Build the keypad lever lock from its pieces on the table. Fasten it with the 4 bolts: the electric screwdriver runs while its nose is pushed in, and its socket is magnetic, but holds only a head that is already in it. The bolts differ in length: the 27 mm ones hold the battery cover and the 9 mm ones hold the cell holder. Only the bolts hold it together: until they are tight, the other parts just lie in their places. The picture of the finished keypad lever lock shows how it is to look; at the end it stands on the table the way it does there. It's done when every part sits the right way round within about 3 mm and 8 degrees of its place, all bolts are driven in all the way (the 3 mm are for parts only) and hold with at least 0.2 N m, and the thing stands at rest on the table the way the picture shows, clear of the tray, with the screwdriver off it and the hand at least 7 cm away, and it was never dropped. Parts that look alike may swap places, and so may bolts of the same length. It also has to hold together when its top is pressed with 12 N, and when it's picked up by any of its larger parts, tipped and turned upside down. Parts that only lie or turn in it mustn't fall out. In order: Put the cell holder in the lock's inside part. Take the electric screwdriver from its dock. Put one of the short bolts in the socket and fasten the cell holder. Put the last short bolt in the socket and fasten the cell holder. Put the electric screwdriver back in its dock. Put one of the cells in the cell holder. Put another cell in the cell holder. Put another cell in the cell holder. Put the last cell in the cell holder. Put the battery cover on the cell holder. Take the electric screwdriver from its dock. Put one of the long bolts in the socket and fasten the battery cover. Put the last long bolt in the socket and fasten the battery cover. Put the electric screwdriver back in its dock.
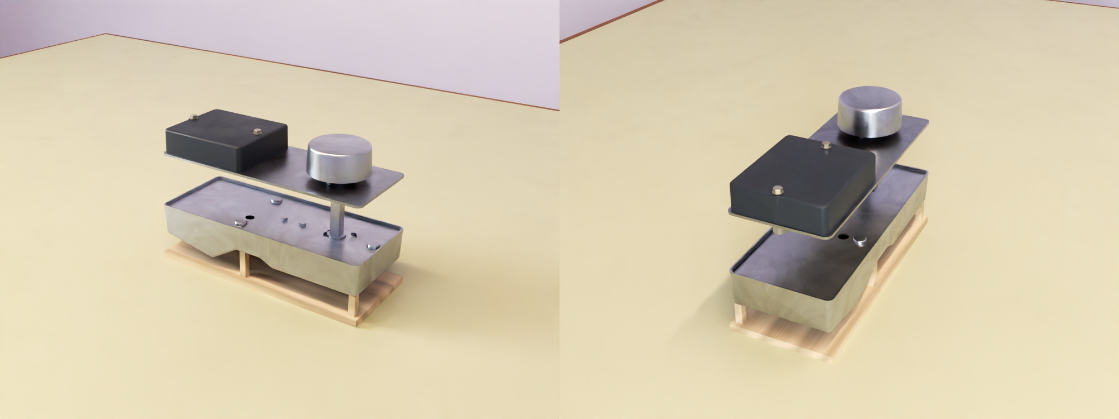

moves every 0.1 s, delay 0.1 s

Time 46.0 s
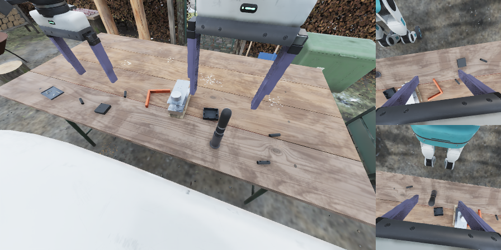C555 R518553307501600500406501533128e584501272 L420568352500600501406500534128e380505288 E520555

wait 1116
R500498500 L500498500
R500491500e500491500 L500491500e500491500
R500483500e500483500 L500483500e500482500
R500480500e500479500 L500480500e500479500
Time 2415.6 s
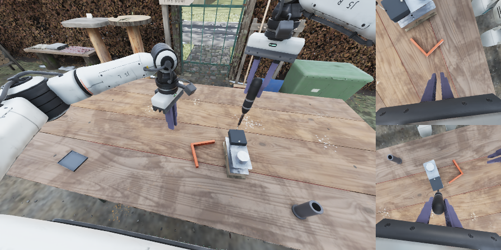C547 R555568348501600499416501555032e587517281 L481601338499600501458501409014e414545306 E509547

hold
hold
hold
hold
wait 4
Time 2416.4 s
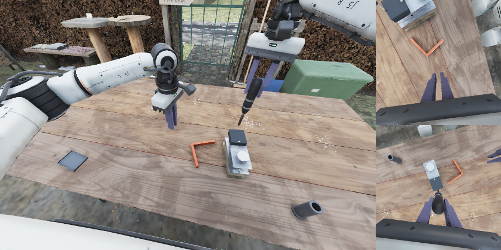C547 R555568348501600499416501555032e587517281 L481601338499600501458501409014e414545306 E509547

hold
hold
hold
hold
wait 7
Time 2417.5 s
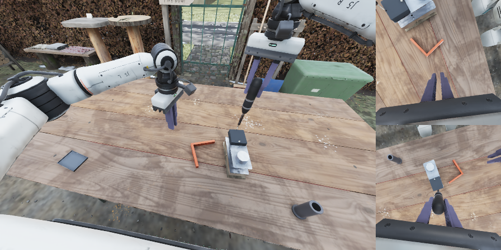C547 R555568348501600499416501555032e587517281 L481601338499600501458501409014e414545306 E509547

hold
hold
hold
hold
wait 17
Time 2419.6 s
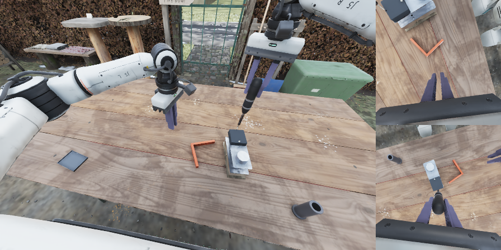C547 R555568348501600499416501555032e587517281 L481601338499600501458501409014e414545306 E509547

hold
hold
hold
hold
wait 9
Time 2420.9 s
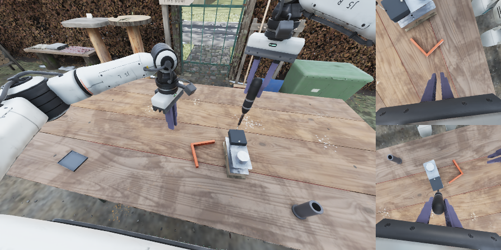C547 R555568348501600499416501555032e587517281 L481601338499600501458501409014e414545306 E509547

hold
hold
hold
hold
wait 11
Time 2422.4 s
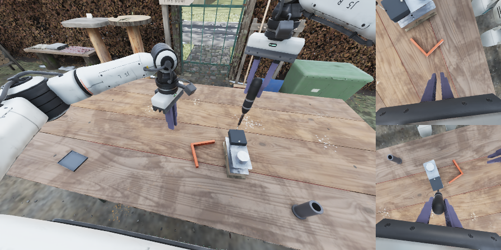C547 R555568348501600499416501555032e587517281 L481601338499600501458501409014e414545306 E509547

hold
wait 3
R500499499
R500501499
R500502499
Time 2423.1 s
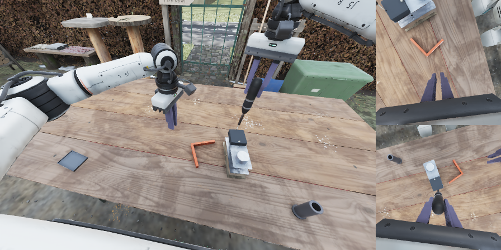C547 R555569348501600499416501555032e587518280 L481601338499600501458501409014e414545306 E509547

R499503499
R499502500
R500501500
R500501500
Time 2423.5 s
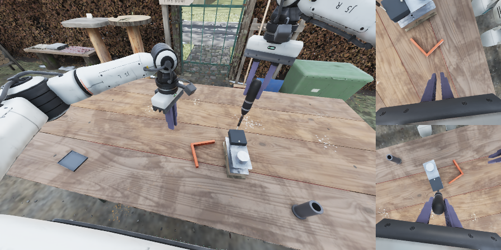C547 R554570348501600499417501555032e587518281 L481601338499600501458501409014e414545306 E509547

R500501500
R500499500
hold
hold
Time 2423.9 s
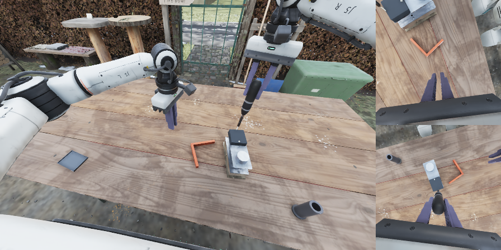C547 R555570348501600499416501555032e587518281 L481601338499600501458501409014e414545306 E509547

hold
hold
hold
hold
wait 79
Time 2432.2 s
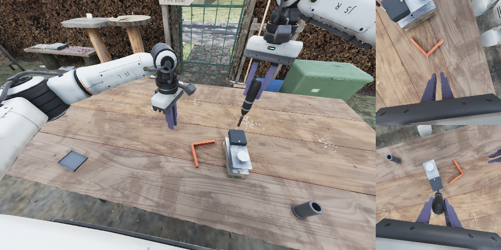C547 R555570348501600499416501555032e587518281 L481601338499600501458501409014e414545306 E509547

hold
hold
hold
hold
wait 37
